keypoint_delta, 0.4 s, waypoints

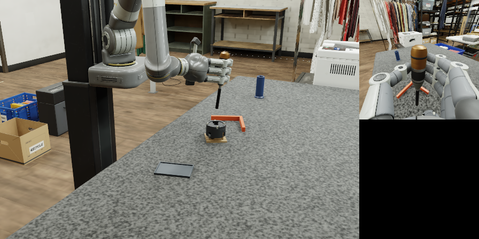R 158 318 1362, 81 14 56, 56 7 -83, 31, tips 0 -30 175, 30 24 178, 0 24 178, -30 25 178. Base. Camera 1339, 0 36 93, 100 0 0

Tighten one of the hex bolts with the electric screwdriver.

R465512438508504489492503513t500520493i500489497m500489496r500488496 B500500500
